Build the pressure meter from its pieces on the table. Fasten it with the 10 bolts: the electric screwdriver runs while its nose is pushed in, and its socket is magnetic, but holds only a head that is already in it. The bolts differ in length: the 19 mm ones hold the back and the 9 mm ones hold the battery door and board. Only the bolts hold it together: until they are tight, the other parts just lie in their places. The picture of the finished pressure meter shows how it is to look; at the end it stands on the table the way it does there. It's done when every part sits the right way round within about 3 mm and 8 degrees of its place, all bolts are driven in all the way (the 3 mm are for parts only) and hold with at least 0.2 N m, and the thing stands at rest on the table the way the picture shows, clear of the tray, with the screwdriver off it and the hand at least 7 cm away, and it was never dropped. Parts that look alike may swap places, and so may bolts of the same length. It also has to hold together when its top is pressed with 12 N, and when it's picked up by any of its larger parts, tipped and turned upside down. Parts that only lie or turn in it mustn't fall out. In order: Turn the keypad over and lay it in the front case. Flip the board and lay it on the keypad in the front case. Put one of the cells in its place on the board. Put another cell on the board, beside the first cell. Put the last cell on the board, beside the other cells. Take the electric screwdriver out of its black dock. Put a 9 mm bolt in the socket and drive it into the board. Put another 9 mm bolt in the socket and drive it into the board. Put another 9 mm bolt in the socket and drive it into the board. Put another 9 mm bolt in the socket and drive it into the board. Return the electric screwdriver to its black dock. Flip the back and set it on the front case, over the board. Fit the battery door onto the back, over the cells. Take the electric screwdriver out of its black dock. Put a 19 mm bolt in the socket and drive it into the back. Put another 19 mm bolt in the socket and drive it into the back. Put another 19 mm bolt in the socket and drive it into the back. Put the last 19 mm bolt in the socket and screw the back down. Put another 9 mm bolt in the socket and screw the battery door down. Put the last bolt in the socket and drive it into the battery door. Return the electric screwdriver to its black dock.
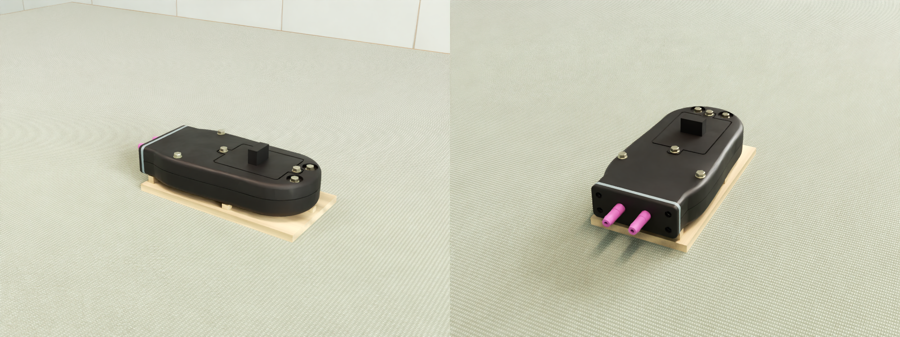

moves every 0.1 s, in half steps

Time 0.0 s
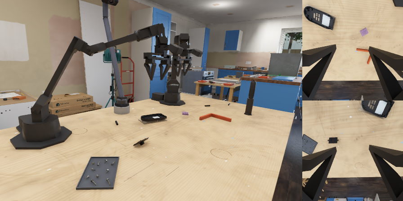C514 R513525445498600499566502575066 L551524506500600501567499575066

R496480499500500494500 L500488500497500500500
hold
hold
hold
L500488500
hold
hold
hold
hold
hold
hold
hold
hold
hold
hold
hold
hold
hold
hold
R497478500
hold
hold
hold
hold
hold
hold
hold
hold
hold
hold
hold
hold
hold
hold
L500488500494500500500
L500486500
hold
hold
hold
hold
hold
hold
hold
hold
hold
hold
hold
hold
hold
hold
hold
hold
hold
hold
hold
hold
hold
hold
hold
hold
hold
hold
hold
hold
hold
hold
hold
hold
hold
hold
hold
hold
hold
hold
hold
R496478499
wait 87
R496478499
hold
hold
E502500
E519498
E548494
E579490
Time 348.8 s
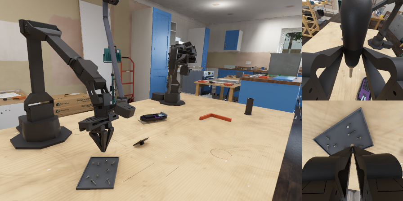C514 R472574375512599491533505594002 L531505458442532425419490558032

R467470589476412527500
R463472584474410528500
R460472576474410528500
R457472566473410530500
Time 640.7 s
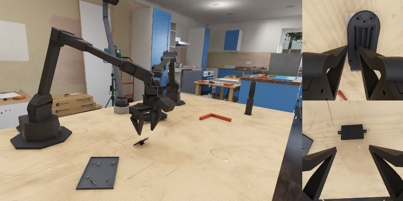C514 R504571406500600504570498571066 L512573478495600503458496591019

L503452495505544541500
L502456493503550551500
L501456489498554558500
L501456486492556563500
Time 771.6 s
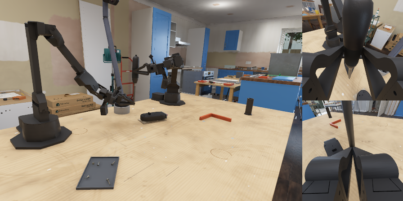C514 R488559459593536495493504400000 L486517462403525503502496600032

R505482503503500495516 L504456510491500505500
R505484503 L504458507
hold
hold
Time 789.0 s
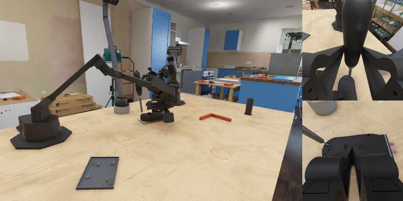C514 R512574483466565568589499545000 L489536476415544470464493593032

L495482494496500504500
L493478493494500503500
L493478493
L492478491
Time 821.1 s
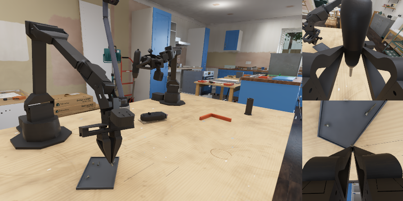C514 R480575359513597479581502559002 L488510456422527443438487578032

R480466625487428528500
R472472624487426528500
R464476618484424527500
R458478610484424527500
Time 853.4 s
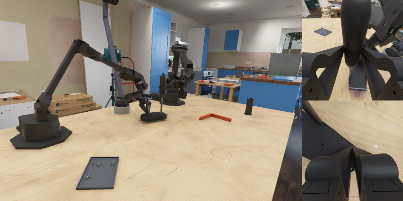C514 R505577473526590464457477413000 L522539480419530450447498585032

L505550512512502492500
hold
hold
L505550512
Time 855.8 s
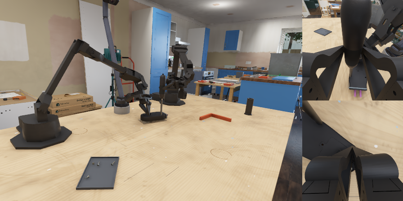C514 R505577473526590464457477413000 L522540480419531450447499585032

L505556509
hold
hold
L505556509
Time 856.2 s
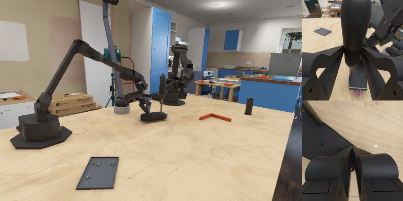C514 R505577473526590464457477413000 L522540480419531450447499585032

hold
R490516498
R489520499500502506500
R487522498501502507500
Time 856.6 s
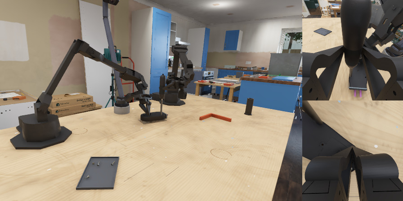C514 R505577473526590464457477413000 L522540480419531450447499585032

R486526499500502508500
R483530499
R483532499
hold
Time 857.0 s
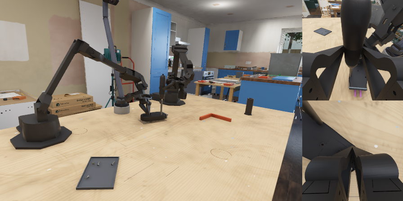C514 R505577473526590464457477413000 L522540480419531450447499585032

hold
hold
hold
hold
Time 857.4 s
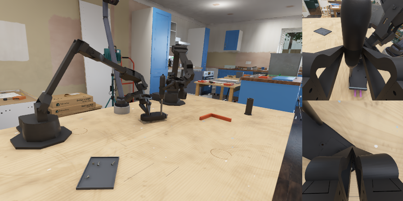C514 R505577473526590464457477413000 L522540480419531450447499585032

hold
hold
hold
hold
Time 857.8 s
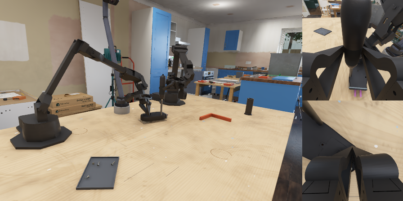C514 R505577473526590464457477413000 L522540480419531450447499585032

hold
hold
hold
hold
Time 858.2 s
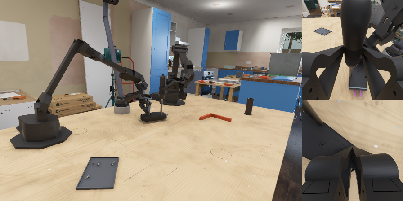C514 R505577473526590464457477413000 L522540480419531450447499585032

hold
hold
hold
hold
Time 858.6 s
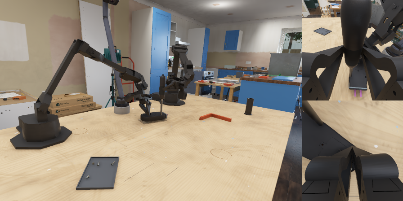C514 R505577473526590464457477413000 L522541480419531450447499585032

hold
hold
hold
hold
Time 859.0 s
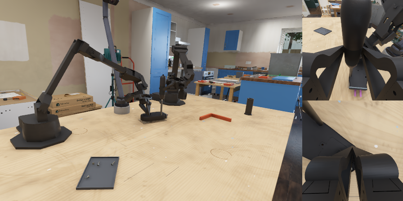C514 R505577473526590464457477413000 L522541480419531450447499585032

hold
hold
hold
hold
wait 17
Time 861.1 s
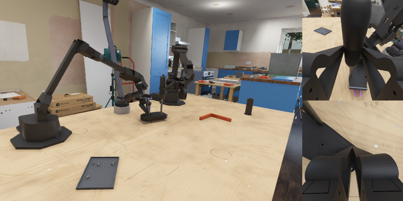C514 R505577473526590464457477413000 L522541480419531450447498585032

hold
L502540509510502493500
L503512506503502495500
L500484503496502496500
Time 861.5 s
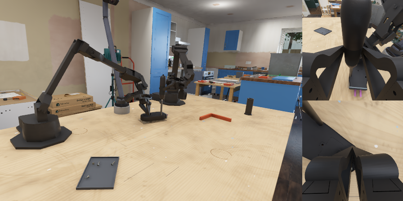C514 R505577473526590464457477413000 L522541480419531450447498585032

L499464501493502495500
L497446500490502498500
L496428498489502499500
L496414498486500502500
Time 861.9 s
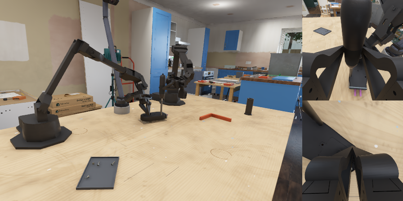C514 R505577473526590464457477413000 L522539480419532451448499585032

L497400500
L497396503
L497410505
R484522501 L498422504
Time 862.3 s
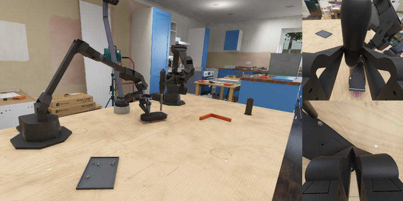C514 R505577473526590464457477413000 L522533480419531450447499585032

R491488505504500504500
R495456512506500500500
R492434521507500496500
R490418522507500493514
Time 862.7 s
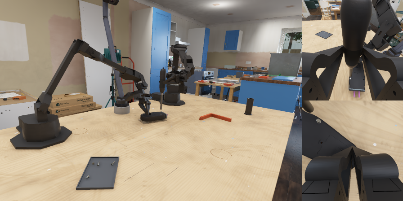C514 R503576474523590464457476413000 L522531480419531450447499585032

R497416508508502491509
R501422483509506492500
R503436455510512496500
R498448426513520499500 L497450500489500502500
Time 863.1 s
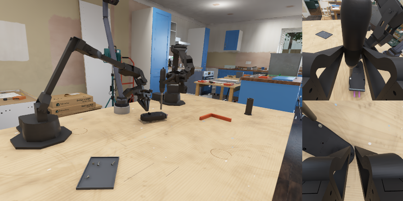C514 R502571473523591465455478413008 L522531480419531450447499585032

R490454402514526504500 L493458490493500501500
R482458387515530505500 L487460479496498501500
R476458380518534505500 L474456467
R468460381518534505500 L462448454497496500500
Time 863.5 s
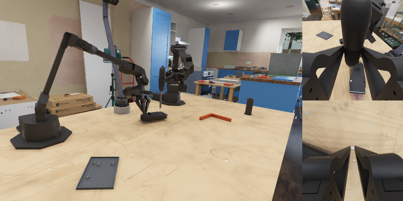C514 R499569455511594467442479421008 L520529478419531450446498584032

R463460383520536504500 L445436445499494501500
R455462390520536504500 L433420437
R449464395521536503500 L420410435496494504500
R445466399520536501500 L412406434497492505500
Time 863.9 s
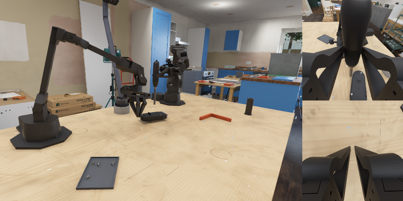C514 R492568438499597475429482432008 L510521469421532448444496583032

R440470406520536501500 L406408437497492508500
R437472411520536501500 L401410441497492511500
R440476417521536500500 L404420449497492511500
R445480420520538498500 L413432457495492512500
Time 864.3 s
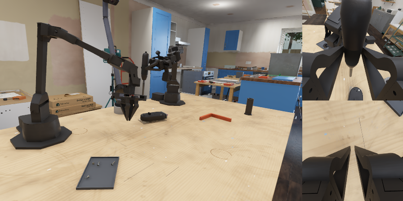C514 R482567424491599485418484445008 L496512460422530445440491580032

R458484423521544497500 L430446469497494511500
R473492419526548496500 L447456480495496510500
R495500410527552494500 L467466487
R511508399529556493500 L481470493493498507500
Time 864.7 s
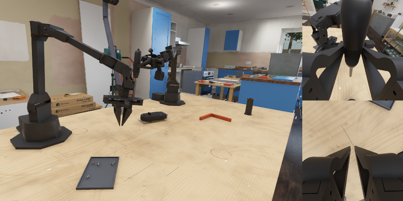C514 R478567412489599501407490465008 L488510456422528443439489578032

R520512391530560492500
R525516384530562492500 L497466500
R522514378529562487500 L500462506
R518514379526560484500 L501458510493500504500
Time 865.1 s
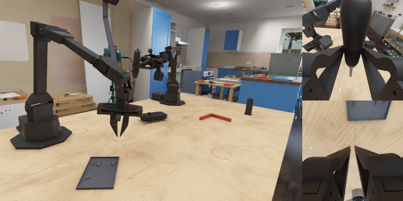C514 R480571395494598520400495495008 L488510456422527443439489578032

R512518387521554484500 L501456510
R507522405516544485500
R501528429512532489500
R498530453507522493500
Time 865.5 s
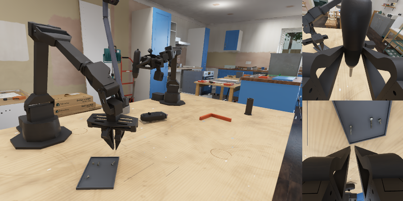C514 R480575383504596529401500516008 L488510456422527443439489578032

R500526473504512496500
R502518487
R503504495500502497500
R504494496499502496500
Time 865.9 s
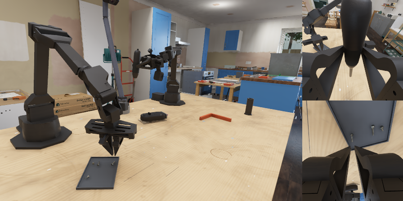C514 R480578379507595530402500521008 L488510456422527443439489578032

R504490496
hold
R503490497497500497500
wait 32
L501456510
hold
hold
hold
hold
hold
hold
hold
hold
hold
hold
hold
hold
hold
hold
hold
hold
hold
hold
R503492497497500497505
R499500496497500500500
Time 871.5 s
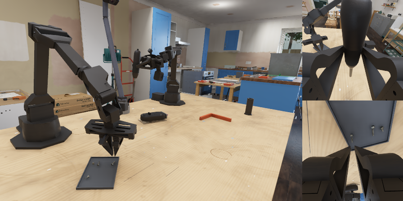C514 R480578379507595530402501522012 L488510456422527443439489578032

R496506493
R495510488496500501497
R495516486494502503500
R495520483491500502500
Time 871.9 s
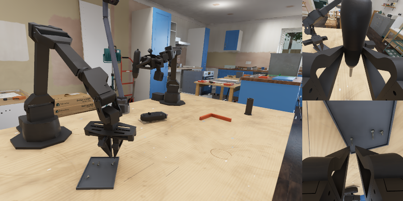C514 R479580378506596528402500521010 L488510456422527443439489578032

R495520483491502502500
R495520486493502501500
R495518488
R498516491496500501500
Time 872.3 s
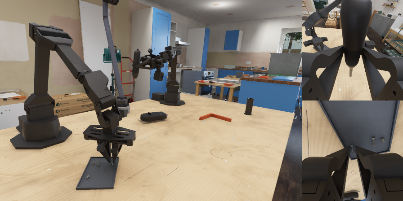C514 R478583375506597524402500522010 L488510456422527443439489578032

R497512494
R499508499
R500504500499500499500
hold
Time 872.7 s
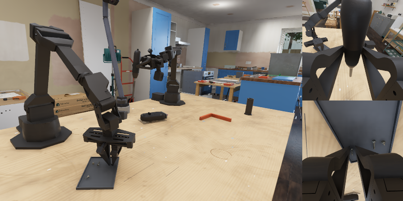C514 R478585375505597524402500522010 L488510456422527443439489578032

hold
hold
R501498501500500500497
hold
hold
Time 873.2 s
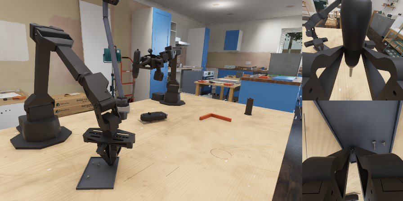C514 R478585375505597523402500522007 L488510456422527443439489578032

hold
R501496501
R501488501499500496497
R501480501497500494500
R497476503
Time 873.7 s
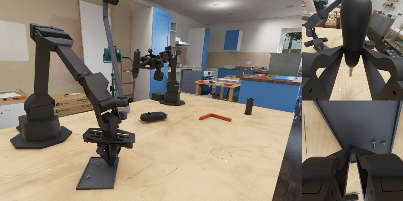C514 R478585375505597524402500522006 L488510456422527443439489578032

R494474505496500493500
R493474504
R494474503
hold
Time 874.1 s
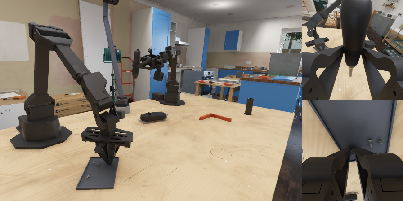C514 R477585376505597524402500522006 L488510456422527443439489578032

hold
hold
hold
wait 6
R507476496496502493506
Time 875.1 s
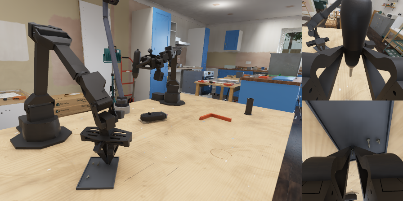C514 R476585377505597524402500522006 L488510456422527443439489578032

hold
hold
R506476495
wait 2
R506474495
R509466492493500493500
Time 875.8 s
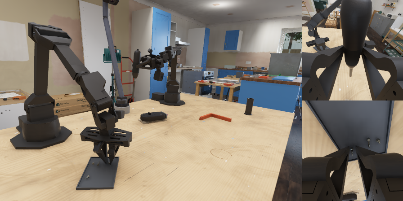C514 R476585377506597524402500522012 L488510456422527443439489578032

R512456492
R514450498
R517446507
R515450516495498494500
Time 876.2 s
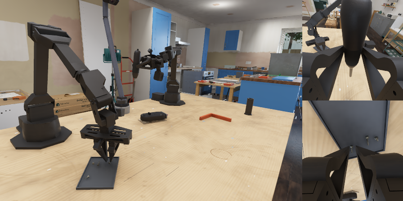C514 R476583377506597524402500522012 L488510456422527443439489578032

R510456520496498496500
R506464516
hold
hold
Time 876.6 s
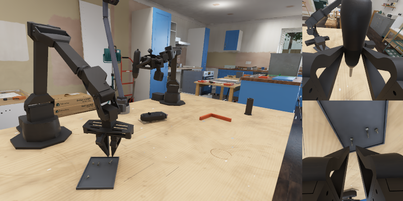C514 R477580380505597523402500521012 L488510456422527443439489578032

hold
hold
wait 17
R503478500497500494497
R503486500499502496500
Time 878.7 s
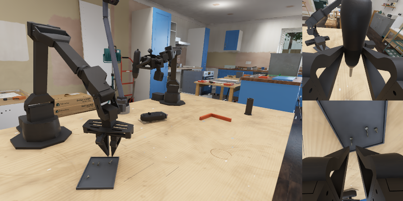C514 R476580380505597523402500521009 L488510456422527443439489578032

R501498499500504497500
R502508496500506500500
R502516493500508500500
R502522493500508500500
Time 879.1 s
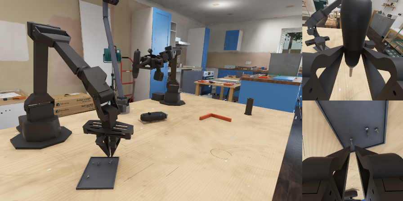C514 R477581380505597523403500523008 L488510456422527443439489578032

R502524493501508499500
R502520496501508499500
R500516497
R499512499
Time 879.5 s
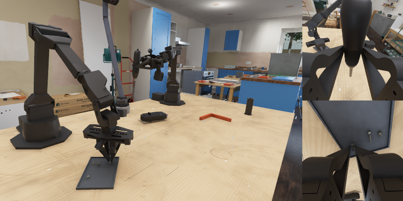C514 R477584379506597524404500526008 L488510456422527443439489578032

R499508499
hold
R500502500
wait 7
R501498499499502499500
R504488496497500497500
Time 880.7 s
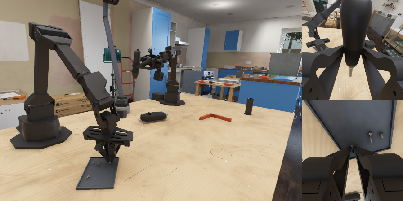C514 R477585379507597524404500527008 L488511456422527443439489578032

R507478496496500496492
R509476495495500494500
hold
hold
